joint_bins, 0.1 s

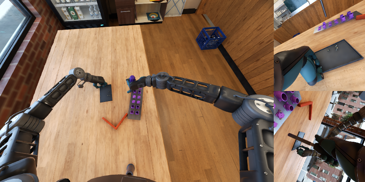R joints 82 30 -105 94 -4 24 -3, 524 107 195, 59 75 -30, -79 61 -4, 0, tips 66 95 79, 21 30 72, 5 27 65, -12 29 63. L joints 36 52 -45 76 92 -64 -58, 536 341 3, -11 2 -99, -44 89 7, 3, tips 17 -34 106, 18 -60 107, 6 -44 74, -10 -40 66. Torso joints 327. Base. Head 7 66. Camera 219 7 709, 41 5 -91, 12 -99 0

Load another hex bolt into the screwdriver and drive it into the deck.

128 128 128 128 128 128 128 0 128 128 128 128 128 128 128 128 128 128 128 128 128 128 128 127 128 128 128 9 128 128 128 128 128 128 128 128 128 128 128 128 128 128 128 128 128 128
